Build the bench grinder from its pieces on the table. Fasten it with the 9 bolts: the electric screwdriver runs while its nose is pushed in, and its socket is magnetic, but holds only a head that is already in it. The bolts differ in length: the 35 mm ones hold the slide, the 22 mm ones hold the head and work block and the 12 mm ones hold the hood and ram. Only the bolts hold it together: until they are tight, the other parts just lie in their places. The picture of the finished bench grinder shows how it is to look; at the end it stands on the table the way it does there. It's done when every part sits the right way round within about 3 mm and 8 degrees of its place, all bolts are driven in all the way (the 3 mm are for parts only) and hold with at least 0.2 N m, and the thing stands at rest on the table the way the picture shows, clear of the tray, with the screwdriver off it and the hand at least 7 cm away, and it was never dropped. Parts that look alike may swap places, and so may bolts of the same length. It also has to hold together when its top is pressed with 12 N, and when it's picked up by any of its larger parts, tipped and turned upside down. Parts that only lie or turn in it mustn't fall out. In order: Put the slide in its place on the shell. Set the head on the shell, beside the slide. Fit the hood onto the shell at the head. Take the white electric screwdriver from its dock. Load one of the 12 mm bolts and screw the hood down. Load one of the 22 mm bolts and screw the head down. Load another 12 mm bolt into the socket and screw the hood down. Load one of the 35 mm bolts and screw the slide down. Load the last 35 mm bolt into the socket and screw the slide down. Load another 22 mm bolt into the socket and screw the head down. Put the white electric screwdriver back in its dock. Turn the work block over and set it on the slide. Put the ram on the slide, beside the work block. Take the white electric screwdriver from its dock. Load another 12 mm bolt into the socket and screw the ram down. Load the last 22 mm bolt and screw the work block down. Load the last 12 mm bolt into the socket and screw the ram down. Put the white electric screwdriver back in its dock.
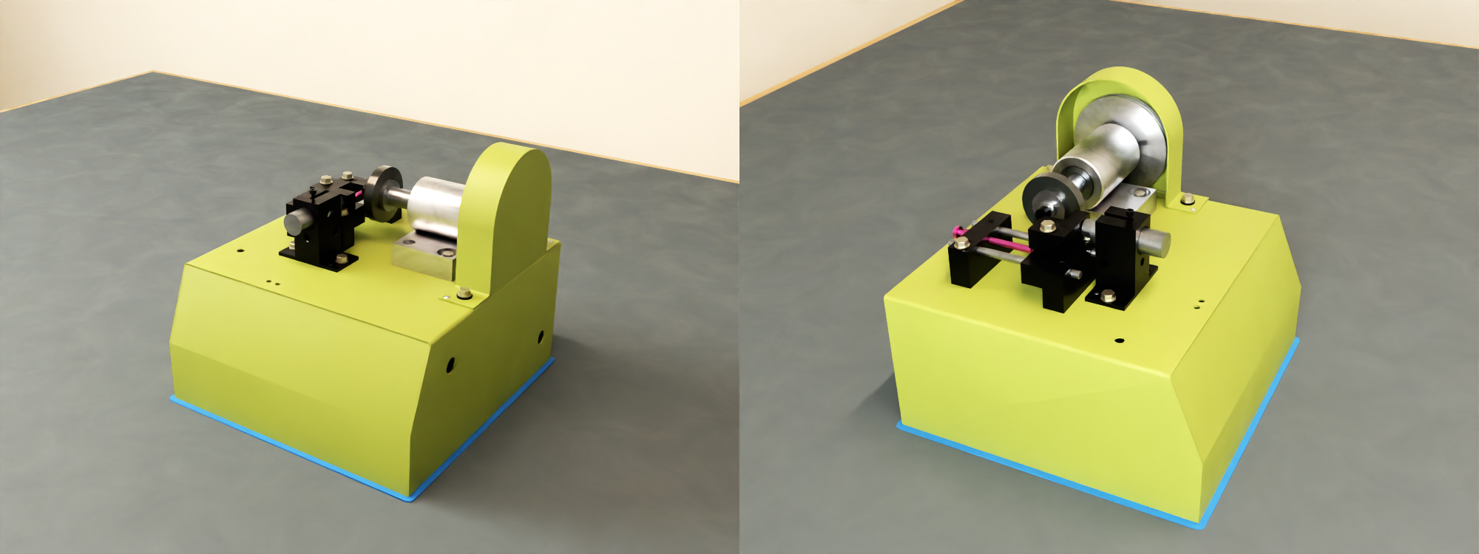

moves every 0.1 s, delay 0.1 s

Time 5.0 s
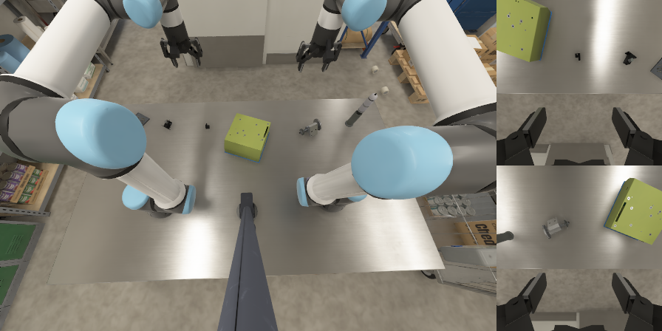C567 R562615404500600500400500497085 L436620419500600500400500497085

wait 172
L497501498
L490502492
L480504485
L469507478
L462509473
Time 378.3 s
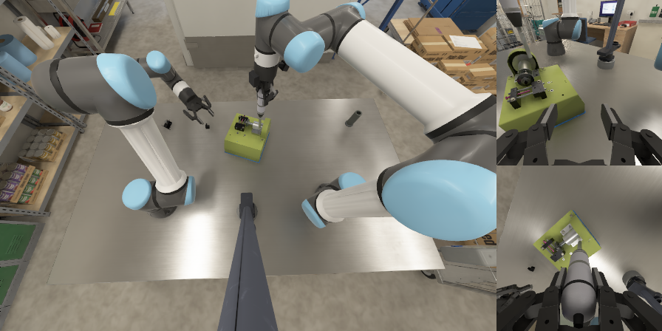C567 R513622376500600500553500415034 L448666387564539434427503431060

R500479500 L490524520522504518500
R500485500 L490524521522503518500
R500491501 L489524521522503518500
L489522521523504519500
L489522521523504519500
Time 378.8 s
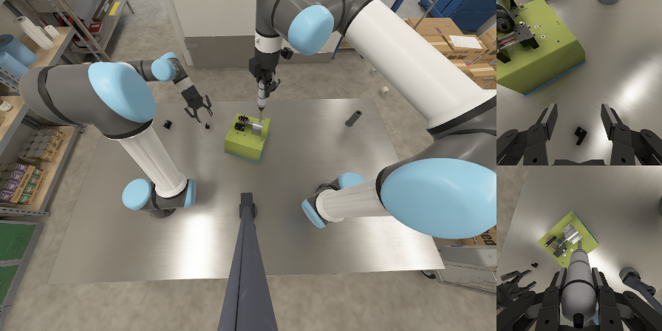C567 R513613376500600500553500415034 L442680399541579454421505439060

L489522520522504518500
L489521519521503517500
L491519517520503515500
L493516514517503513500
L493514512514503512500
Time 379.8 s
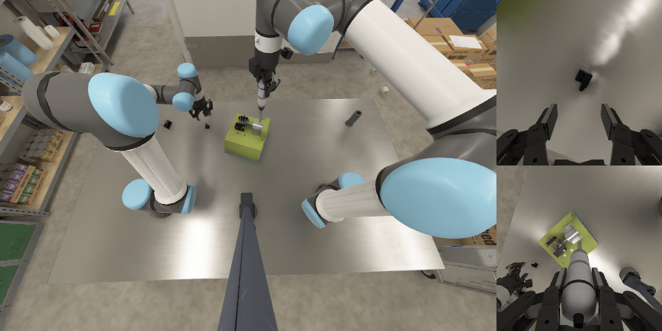C567 R513614376500600500553500415034 L435694413499600500415500448060

hold
hold
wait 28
R504497501500501500500
R513494503500504500500
R524489506500507500500
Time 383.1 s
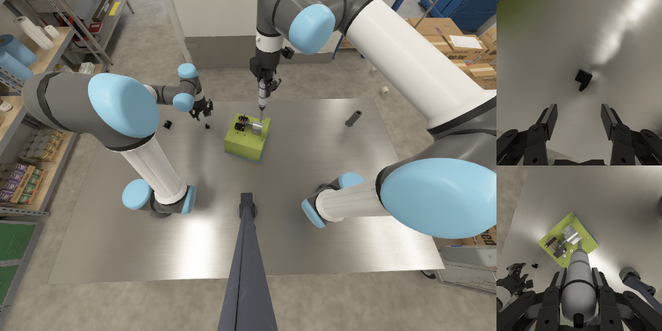C567 R514613376500600500551500414034 L435695413499600500415500448060

R535485509500509500500
R543484510500511500500
R547486511500513500500
R550489512500513499500
R551493512500513499500
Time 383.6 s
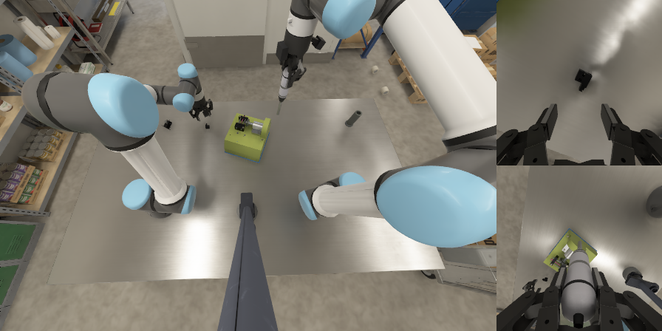C567 R536606382499600500533501406034 L435694413499600500415500448060

R552496512500513499500
R552498513500513499500
R552499513500513499500
R552500513500513499500
R552500513500513499500
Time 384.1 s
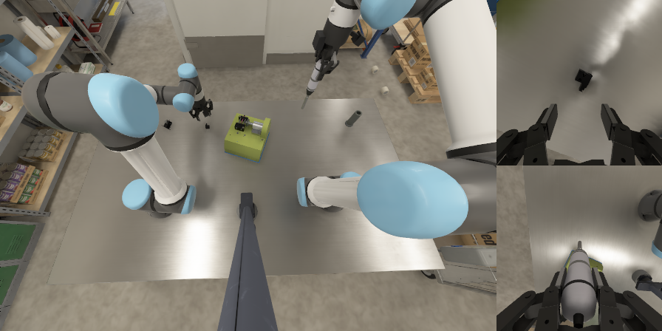C567 R565605388499600500508500400034 L435695413499600500415500448060

R551499513500513499500
R552498514500513499500
R552499514500513499500
R552499513500513499500
R552499513500513499500
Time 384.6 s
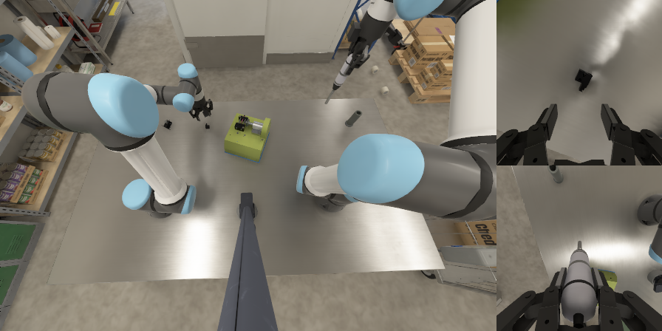C567 R593605395499600500484500401034 L435694413499600500415500448060

R551499513500513499500
R550500513500513499500
R552501514500513499500
R551504514500513499500
R550509513500514499500
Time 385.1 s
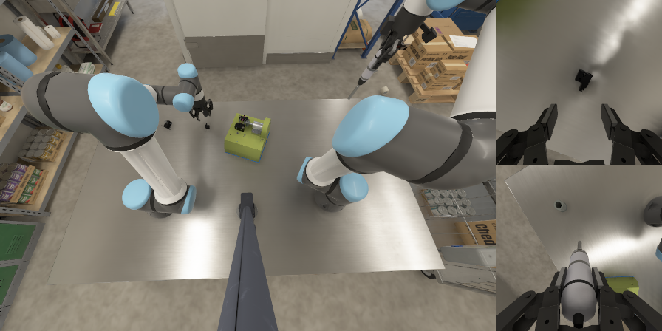C567 R621605402499600501460500408034 L435694413499600500415500448060

R549514513500514499500
R546521512500514500500
R541528510500513500500
R537534509501512499500
R532540508501510499500
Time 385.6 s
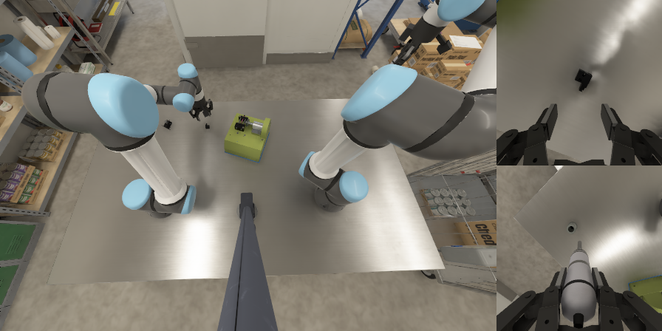C567 R646617408499600501438500422034 L435695413499600500415500448060

R522545506500507499500
R510549503
R502549501
R499548500
R499544500501500500500
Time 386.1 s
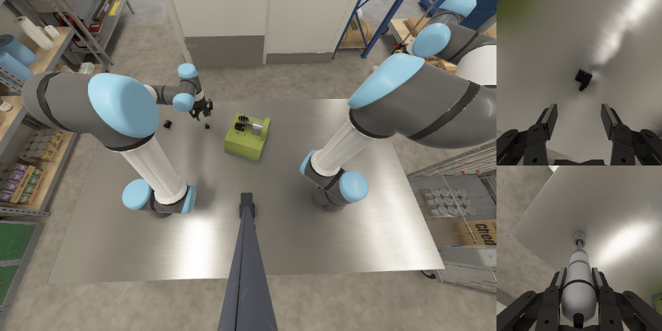C567 R655643410500600501431500427034 L435694413499600500415500448060

R498537500
R498528501
R498521501
R499515500
hold
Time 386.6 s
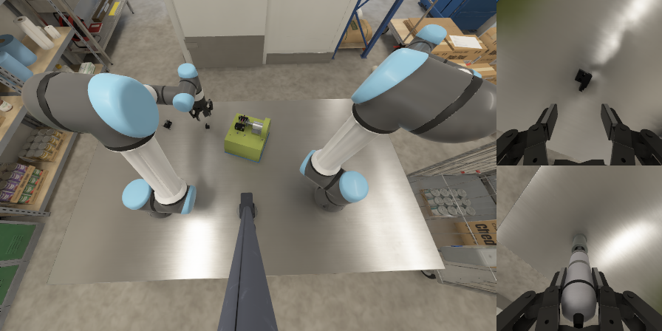C567 R654660410500600501431501427034 L435694413499600500415500448060

hold
hold
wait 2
R500501500
R500502500
R500503500
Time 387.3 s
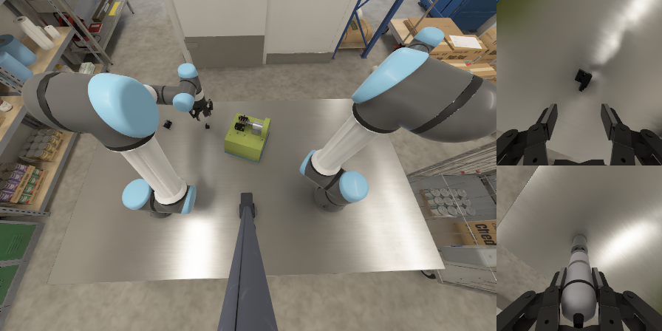C567 R654661410500600502431501427034 L435695413499600500415500448060

R500503500
R500504500
R500504500
R500503500
R500503500499500500500
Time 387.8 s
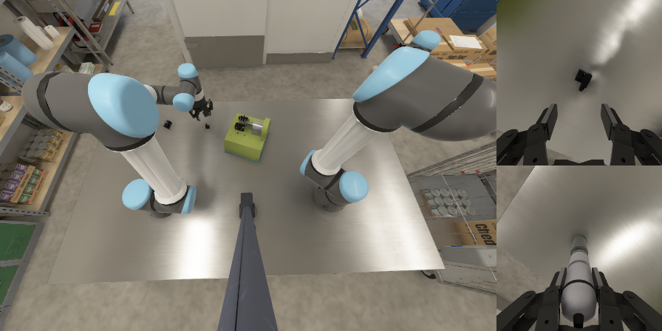C567 R654664410500600502431501427034 L435695413499600500415499448060

R500499500500500500500
hold
hold
hold
hold
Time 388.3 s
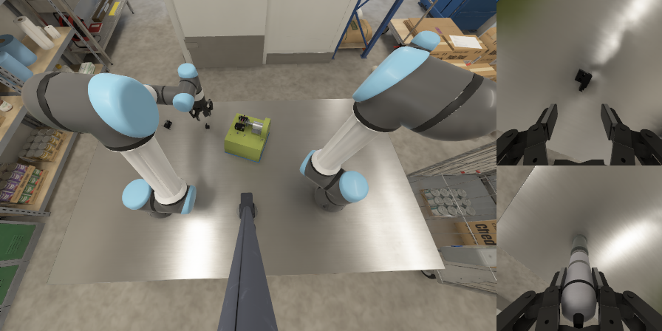C567 R654664410500600502431501427034 L435695413499600500415500448060

hold
hold
R500500500499500500522
hold
hold
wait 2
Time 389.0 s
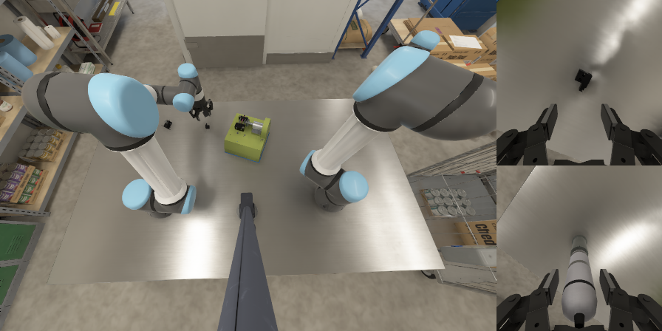C567 R654664410500600501431500427056 L435694413499600500415500448060

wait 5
R500499500 L500500500500499500487
R500492500 L501499499500495500500
R500483500 L501499498500490500500
R499474500 L502498497500484500500
R499468499 L502498496500479500500
R500468499 L503497496500476500500
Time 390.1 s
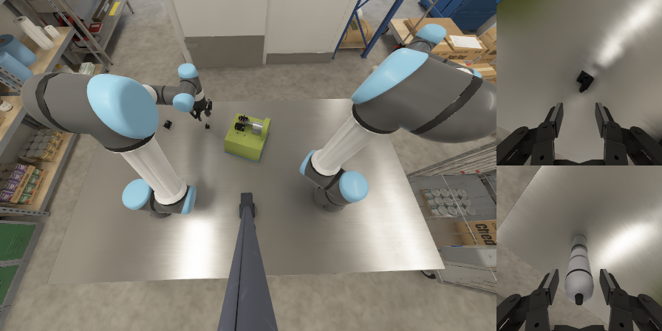C567 R654657410500600501431501427056 L436694412499600500423499436048

R501473500 L503497495500475500500
R500479500 L503497495500474500500
R500484499 L503497495500474500500
R500492500 L503497495500475499500
R500497500 L503497495500475499500
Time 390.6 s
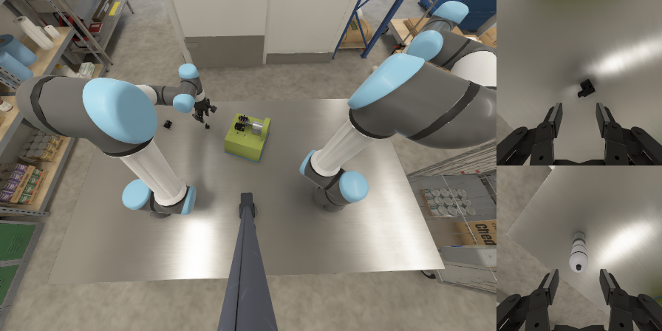C567 R654643410500600501431501427056 L437693409499600500462500408047

L502500496500476500500
L502503496500478500500
L502509496499483500500
L502515497500488500500
L501516499500493500500
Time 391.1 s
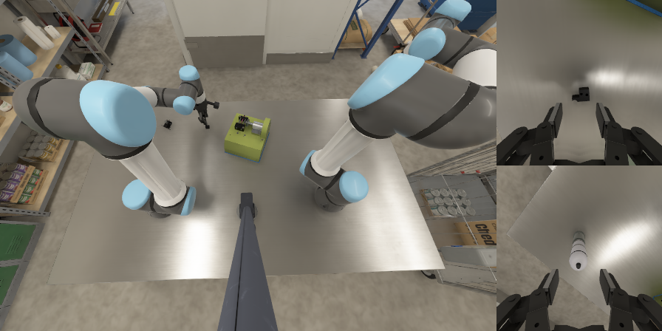C567 R654642410500600501431501427056 L439694407500600500504500400047

L500514500
L500509499
hold
hold
hold
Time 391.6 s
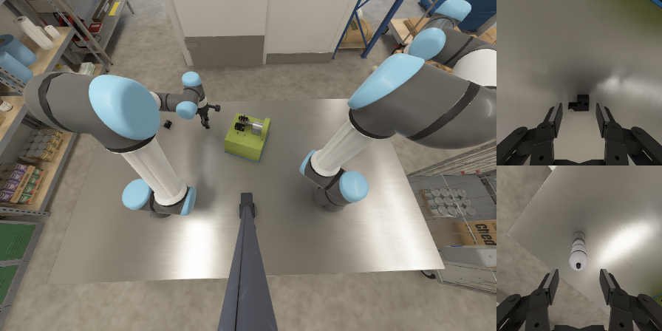C567 R654642410500600501431500427056 L439700407500600500510500400047

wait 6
L499502501
L499508501
L500513501501499500500
L500513501
L500510500
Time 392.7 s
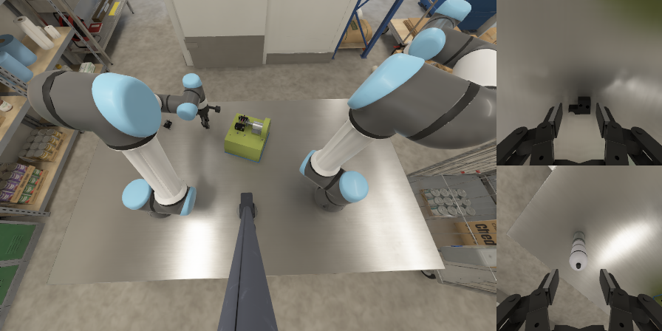C567 R654642410500600501431500427056 L439703407500600500510500401047

L500505500
hold
L500500500
hold
L500500500500500500460
L500500500500500500460
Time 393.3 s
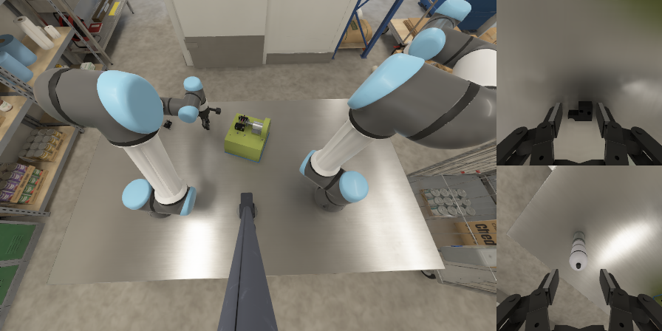C567 R654642410500600501431500427056 L439705407500600501511501401047

L500500500500500500460
L500500500500500500490
L500500500500500500490
L500500500500500500490
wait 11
R497500499501500500481 L500496500
R487498497502499501500 L500487499499500500500
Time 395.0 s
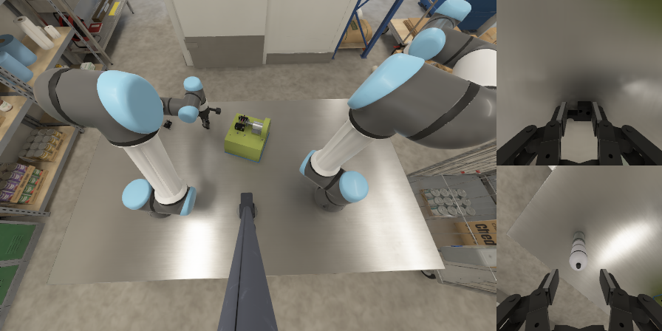C567 R654643410500600501431501427056 L439705407500600500511500401032

R475496494504497502500 L502477498497500498500
R464495491506496503500 L504470495493500493500
R457495488507496504500 L505470492490500489500
R452494486507495505500 L506474491488499487500
R449493486507495505500 L507478490486499486500
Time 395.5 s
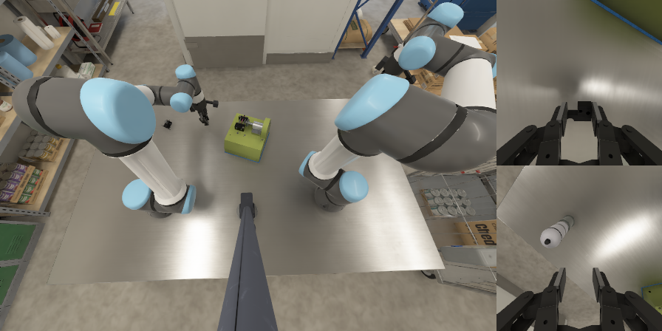C567 R636640405495599511436505423037 L440692404511599490510489401032

R449493487507495505500 L507480490486500486500
R450493486508495505500 L507480490487500486500
R449493486508494505500 L508479490486499485500
R449493486508494505500 L508479490486499485500
R450494486507495505500 L507480490487500486500
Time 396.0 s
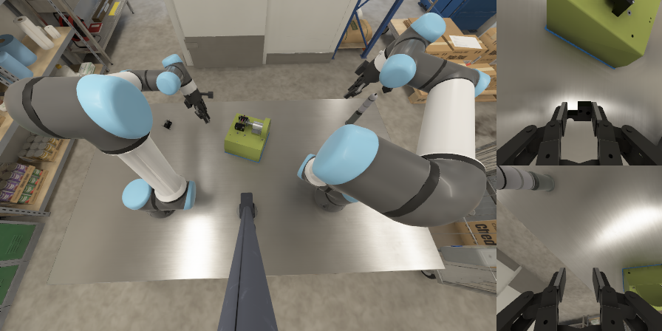C567 R608637398485596524443512418037 L444681399536588468505464407032

R450494486507495506500 L507480490487500486500
R450494487508495506500 L507480490486500486500
R450493487508494505500 L507480490486500485500
R451493487507494505500 L507480490486499485500
R451494487507495505500 L506480490486499486500
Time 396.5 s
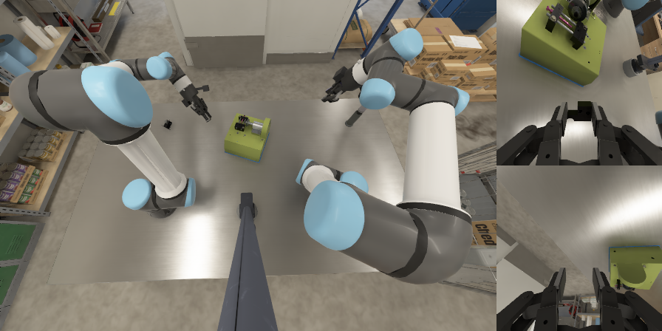C567 R581633391475590535450519415037 L448670393556566450494443418032

R450494486508495505500 L506480490486500486500
R450494486508494505500 L506479491487500486500
R449494486508494506500 L506480491487500485500
R449493486508494506500 L507480491486500485500
R450493487508495505500 L507480491486499486500
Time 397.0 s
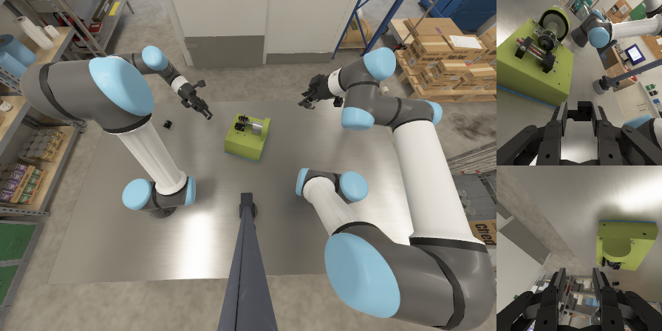C567 R553630383463582544457527414037 L452659387569537438478429433032

R450493487508495505500 L506480491486499486500
R448493486508494505500 L506479491486500485500
R448493487508494505500 L506479491487500485500
R449493487508495505500 L506480492487500485500
R449493486508495505500 L505480492486500486500
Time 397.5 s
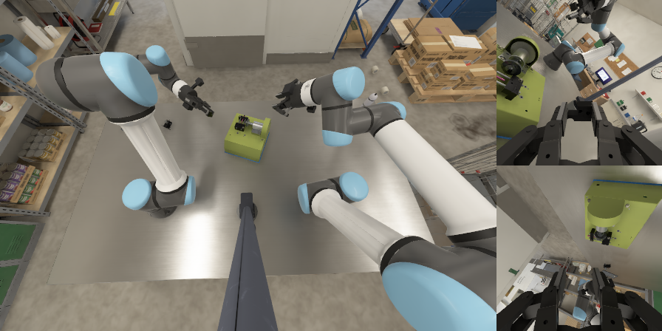C567 R523626375451571552464538415037 L456646382575499434457423453032

R449494487508495505500 L505479491486499486500
R450494487508495506500 L505480491487499486500
R450494487508494506500 L505482492488500486500
R450494487508494505500 L505483493489500487500
R449494488508494505500 L504486495490500489500
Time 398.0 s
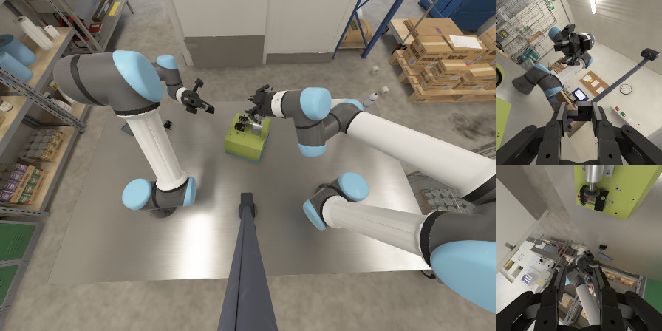C567 R497623368442559555468546417037 L458636377572470438441426468032

R450494490508495505500 L503489496492500492500
R452498493507496505500 L502491496493500493500
R458502498506496504500 L501494497495500495500
R465506504504497503500 L500497499
R473507509502498502500 L500499500
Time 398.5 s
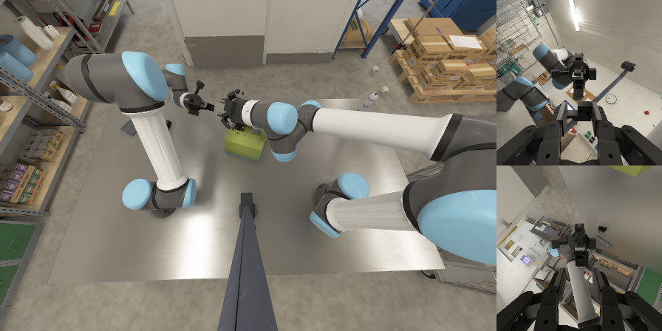C567 R472622364434549557471554421037 L459631375567453443432431477032

R482508510
R490506509
R495504505
hold
R500500501
